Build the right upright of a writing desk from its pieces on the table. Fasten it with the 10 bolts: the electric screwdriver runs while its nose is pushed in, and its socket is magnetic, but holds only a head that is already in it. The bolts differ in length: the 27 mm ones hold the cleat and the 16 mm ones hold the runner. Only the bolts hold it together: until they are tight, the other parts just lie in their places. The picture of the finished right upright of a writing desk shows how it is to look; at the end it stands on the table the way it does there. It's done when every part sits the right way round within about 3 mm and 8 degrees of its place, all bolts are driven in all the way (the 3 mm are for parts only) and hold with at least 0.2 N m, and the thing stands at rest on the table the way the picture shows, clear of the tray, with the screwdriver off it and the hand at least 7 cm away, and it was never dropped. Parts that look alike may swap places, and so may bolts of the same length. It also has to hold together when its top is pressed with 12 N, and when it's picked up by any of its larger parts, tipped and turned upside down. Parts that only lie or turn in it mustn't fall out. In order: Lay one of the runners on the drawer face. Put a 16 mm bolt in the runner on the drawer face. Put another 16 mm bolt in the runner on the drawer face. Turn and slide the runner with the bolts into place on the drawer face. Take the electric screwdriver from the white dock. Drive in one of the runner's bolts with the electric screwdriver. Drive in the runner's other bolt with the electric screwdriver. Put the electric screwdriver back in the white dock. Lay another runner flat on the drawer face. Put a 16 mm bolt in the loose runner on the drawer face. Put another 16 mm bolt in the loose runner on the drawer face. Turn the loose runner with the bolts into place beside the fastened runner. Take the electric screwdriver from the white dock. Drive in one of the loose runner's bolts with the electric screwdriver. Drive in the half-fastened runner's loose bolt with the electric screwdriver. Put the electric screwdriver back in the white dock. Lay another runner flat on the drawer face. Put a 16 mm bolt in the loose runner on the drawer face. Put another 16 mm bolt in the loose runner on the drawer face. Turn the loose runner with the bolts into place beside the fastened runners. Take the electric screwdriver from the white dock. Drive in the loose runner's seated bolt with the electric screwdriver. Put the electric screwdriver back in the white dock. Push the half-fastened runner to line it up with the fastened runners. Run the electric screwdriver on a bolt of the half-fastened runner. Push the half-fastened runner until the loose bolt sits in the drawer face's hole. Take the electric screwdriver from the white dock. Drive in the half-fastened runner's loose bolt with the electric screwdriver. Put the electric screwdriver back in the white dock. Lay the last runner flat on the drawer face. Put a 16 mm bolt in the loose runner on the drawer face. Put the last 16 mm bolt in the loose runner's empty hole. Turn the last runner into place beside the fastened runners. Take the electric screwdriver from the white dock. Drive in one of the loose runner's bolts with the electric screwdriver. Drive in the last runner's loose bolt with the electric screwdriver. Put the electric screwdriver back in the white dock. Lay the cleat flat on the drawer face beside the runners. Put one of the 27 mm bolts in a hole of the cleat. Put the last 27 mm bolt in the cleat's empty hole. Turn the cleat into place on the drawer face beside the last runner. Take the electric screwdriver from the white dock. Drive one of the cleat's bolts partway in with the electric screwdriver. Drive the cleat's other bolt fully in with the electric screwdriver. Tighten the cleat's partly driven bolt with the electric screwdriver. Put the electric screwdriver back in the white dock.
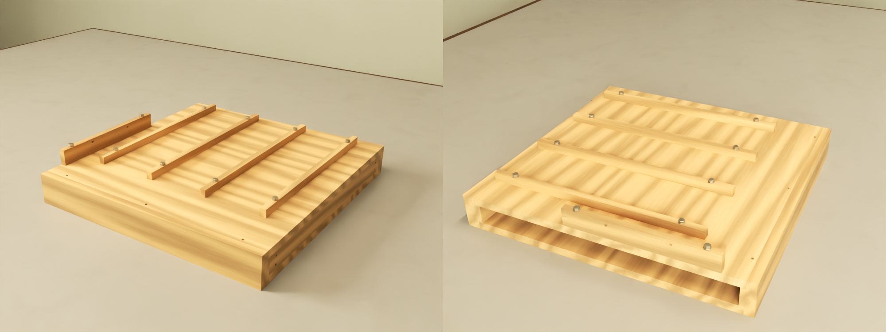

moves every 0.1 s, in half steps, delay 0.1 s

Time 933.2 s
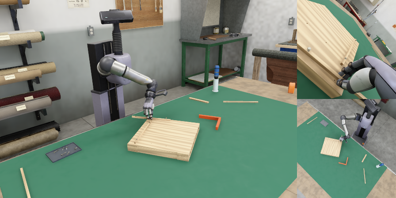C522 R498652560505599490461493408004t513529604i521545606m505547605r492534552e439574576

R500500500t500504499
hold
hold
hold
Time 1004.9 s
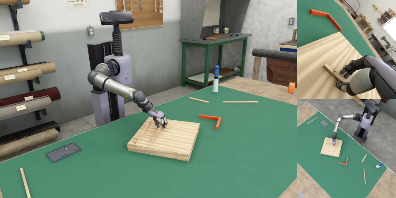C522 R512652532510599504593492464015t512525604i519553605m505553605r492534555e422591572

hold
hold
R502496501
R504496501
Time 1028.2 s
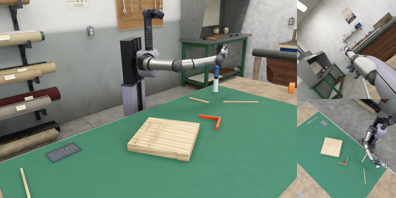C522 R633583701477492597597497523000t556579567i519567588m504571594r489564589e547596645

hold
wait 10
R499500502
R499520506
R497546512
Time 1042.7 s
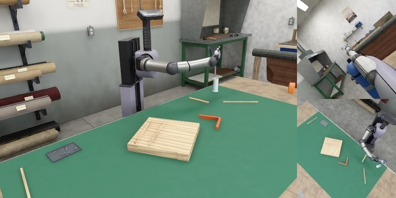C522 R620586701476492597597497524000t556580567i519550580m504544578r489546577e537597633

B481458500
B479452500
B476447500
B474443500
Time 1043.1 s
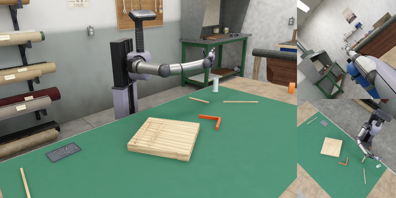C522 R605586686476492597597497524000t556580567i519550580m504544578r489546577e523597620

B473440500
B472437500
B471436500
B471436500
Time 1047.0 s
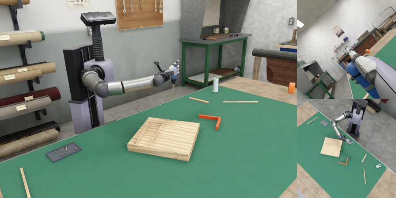C522 R532585596501490599600497499000t556580567i519550580m504544578r489546576e436598539

R451500370501536499500
R451500367501534499500
R453500366501534499500
R456498366500536500500
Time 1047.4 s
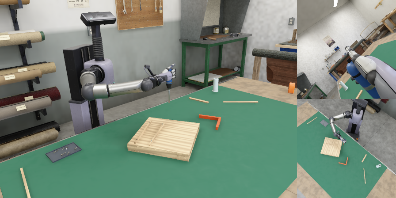C522 R525585575520488597598496479000t556580567i519550580m504544578r489546576e420599534

R458506374500534500500
R463528391500530500500
R470550419500522500500
R482564451500514500500e473528501
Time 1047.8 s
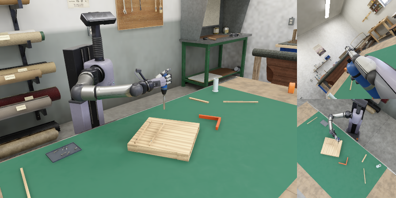C522 R519587555538487592592496461000t556580567i519550580m504544578r489546576e408599533

R491564479
R497552494
R499536501
hold
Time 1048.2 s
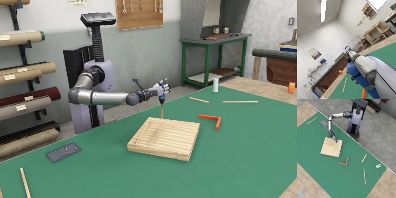C522 R518597548543487589590497456000t556580567i519550580m504544578r489546576e405603533

R498508504
hold
hold
hold
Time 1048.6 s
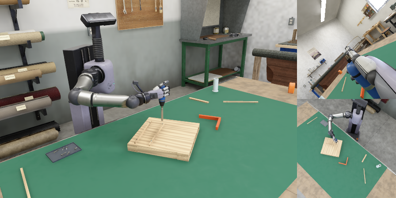C522 R517600548543487589590497456000t556580567i519550580m504544578r489546576e405604533

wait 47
R501500501501500501500
R509504497503500506500
R513508493505500509500
R517508492507500510500
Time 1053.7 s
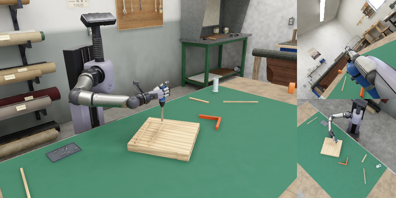C522 R518600548544486589590498456000t556580567i519550580m504544578r489546576e405604533

R517510492505502509500
R513510496
R506510497
R501506501500500503500
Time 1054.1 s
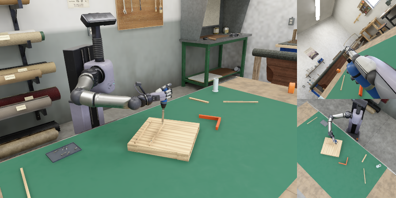C522 R521602546545485588589504455000t556580567i519550580m504544578r489546576e407604533

hold
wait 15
R500496503
R501496501
hold
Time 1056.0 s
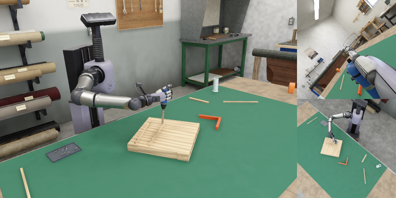C522 R521603546545485588589505455000t556580567i519550580m504544578r489546576e408604533

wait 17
R500498503
R500500503
hold
hold
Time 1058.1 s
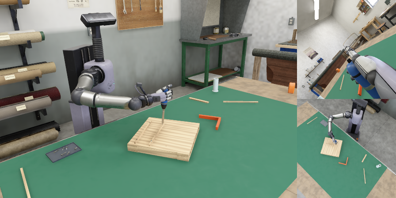C522 R521603546545486588589505455000t556580567i519550580m504544578r489546576e408604533

hold
hold
hold
hold
hold
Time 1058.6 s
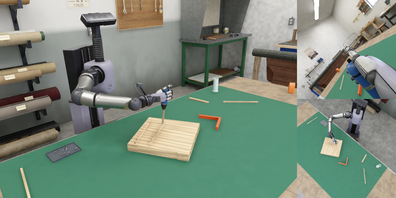C522 R521603546545485588589505455000t556580567i519550580m504544578r489546576e408604533

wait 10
R498498504
hold
R500500503
hold
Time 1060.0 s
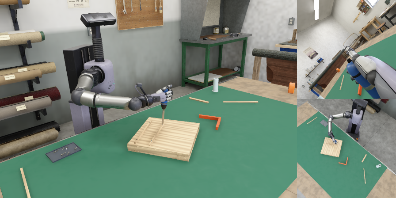C522 R521603546545486588589505455000t556580567i519550580m504544578r489546576e408604533

hold
hold
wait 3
Rr501499498
hold
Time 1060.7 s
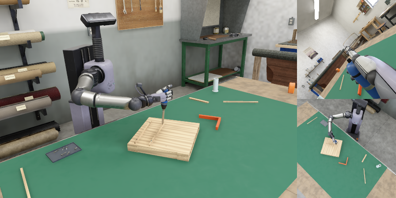C522 R521603546545486588589504455000t556580567i519550580m504544578r489546576e408604533

hold
hold
hold
hold
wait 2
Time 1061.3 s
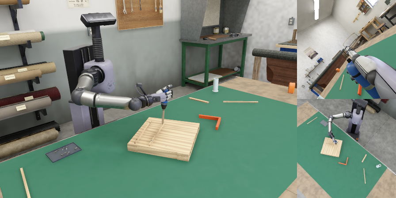C522 R521603546545486588589505455000t556580567i519550580m504544578r491546576e408604533

hold
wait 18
R497498503499500499500
R494500506497500497500
R488500508494500494500
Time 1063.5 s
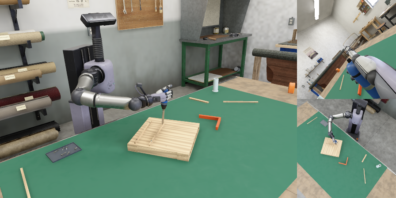C522 R521603546545486588589504455000t556580567i519550580m504544578r491546576e408604533

R487500510495500491500
R486500511495500491500
R486500511495500491500
R486498511495500491500m500499497
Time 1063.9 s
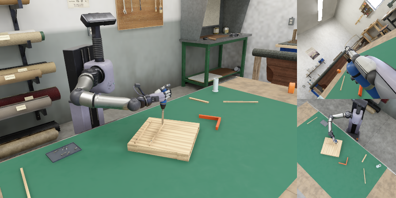C522 R519603547544486589589499455000t556580567i519550580m504544578r491546576e407605533

hold
hold
R497498503
hold
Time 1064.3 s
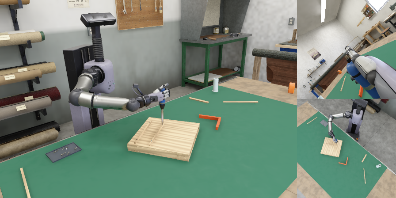C522 R518603548544486589589496455000t556580567i519550580m504544578r491546576e405605533

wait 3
R500502503
R500504503e500512500
R500506503
hold
hold
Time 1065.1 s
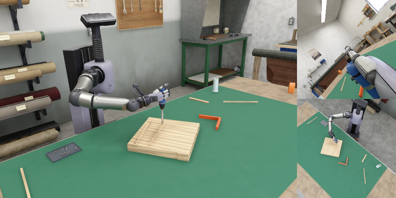C522 R517604548544486589589495455000t556580567i519550580m504544578r491546576e405606533

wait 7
R500506500
hold
hold
hold
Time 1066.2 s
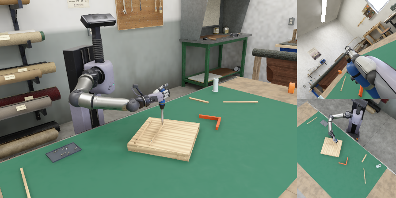C522 R517604548544487589589495455000t556580567i519550580m504544578r491546576e405607533

hold
hold
hold
Rr499499498
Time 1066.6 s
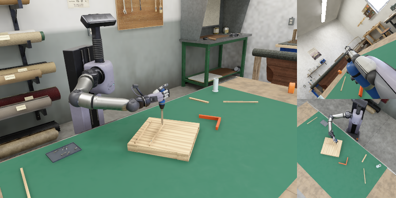C522 R517604548544487589589495455000t556580567i519550580m504544578r491546577e405607533

Rm500499497
R501504501
hold
R501506501
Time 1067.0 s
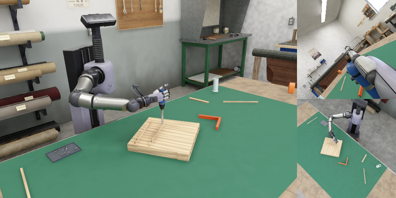C522 R517604548544487589589495455000t556580567i519550580m504544578r490546576e405607533

hold
hold
hold
hold
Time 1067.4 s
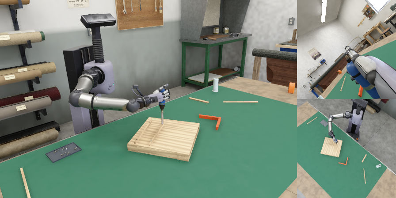C522 R517604548544487589589495455000t556580567i519550580m504544578r490546576e405607533

hold
hold
hold
hold
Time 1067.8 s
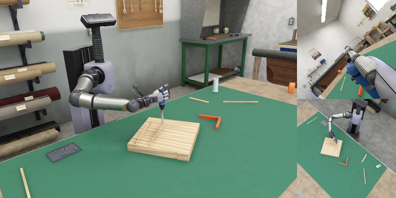C522 R517604548544487589589495455000t556580567i519550580m504544578r490546576e405607533

hold
hold
hold
hold
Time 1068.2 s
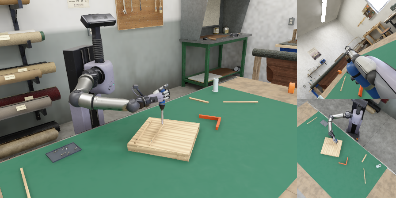C522 R517604548544487589589495455000t556580567i519550580m504544578r490546576e405607533

hold
hold
hold
hold
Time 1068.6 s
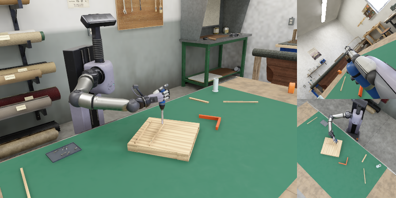C522 R517604548544487589589495455000t556580567i519550580m504544578r490546576e405607533

hold
hold
hold
hold
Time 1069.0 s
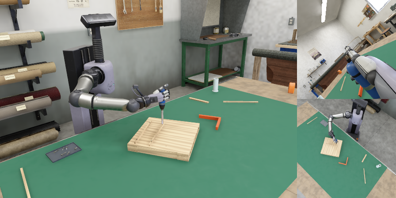C522 R517604548544487589589495455000t556580567i519550580m504544578r490546576e405607533

hold
hold
hold
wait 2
R500506500
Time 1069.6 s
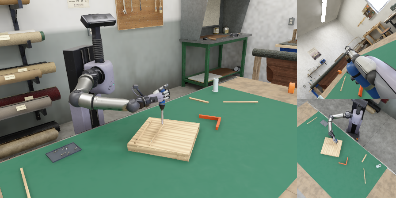C522 R517604548544487589589495455000t556580567i519550580m504544578r490546576e405607533

hold
hold
hold
hold
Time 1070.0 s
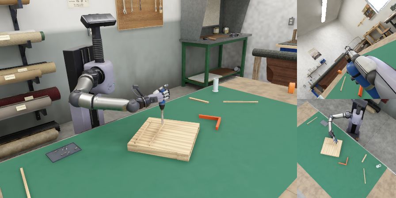C522 R517605548544487589589495456000t556580567i519550580m504544578r490546576e405607533

hold
hold
hold
hold
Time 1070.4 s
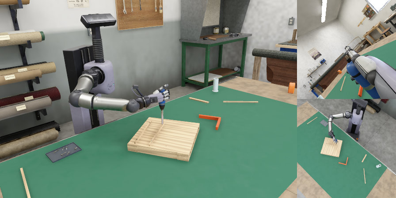C522 R517605548544487589589495456000t556580567i519550580m504544578r490546576e405607533

R501504501
hold
hold
hold
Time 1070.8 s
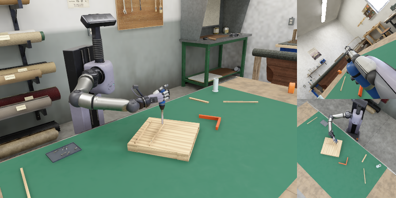C522 R517605548544487589589495455000t556580567i519550580m504544578r490546576e405607533

hold
hold
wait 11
Ri500497496m500498496r500498497
Ri500496496r501497496
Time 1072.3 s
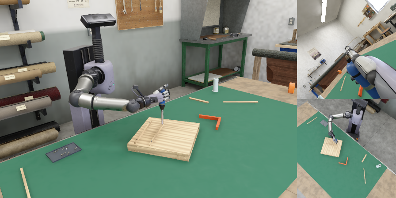C522 R517605548544487589589495455000t556580567i519550580m504544578r489546576e405607533

Ri499496495m500497495
Ri499496495r501498496
Rm500497495r501498497
Rm500498495
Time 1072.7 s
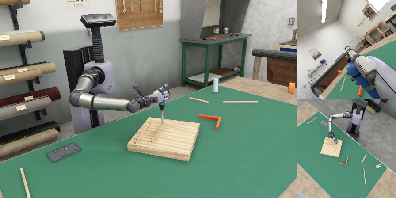C522 R517605548543486589589495456000t556580567i518548579m504542577r490544575e405607533

Ri501497496m500498494r500498496
Ri501497496m500498494r500498496
hold
Ri499497495m500498494r500498496
